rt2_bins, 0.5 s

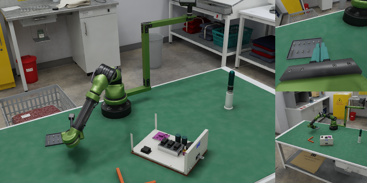R 153 -292 49, -85 25 -46, 24 97 8, 5. Camera 1417 -569 905, -79 40 -46, 47 88 -4

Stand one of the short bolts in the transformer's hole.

0 185 172 162 127 70 150 239
